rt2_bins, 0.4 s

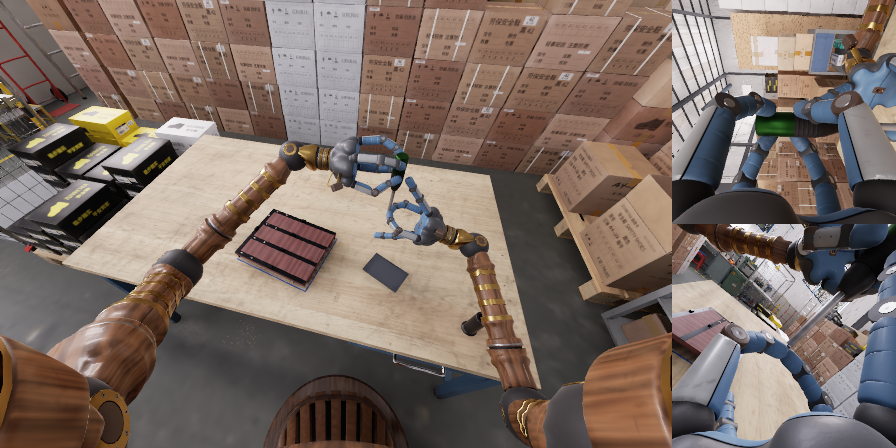R 636 -164 267, 34 92 19, 94 -34 0, 0, tips 0 -8 162, 140 0 163, 0 7 163, -134 0 167. L 634 -163 439, -18 -98 -1, -72 13 -68, 38, tips 0 30 176, 30 2 177, -1 -27 176, -28 -2 176. Base. Head 0 50. Camera 114 -1 834, 64 0 -77, 0 -100 0

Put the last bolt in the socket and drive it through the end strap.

0 129 129 129 128 128 128 255 128 128 128 128 128 128 128 128 128 128 128 128 128 128 128 128 128 128 225 128 129 128 128 128 128 128 128 128 128 128 128 128 128 128 128 128
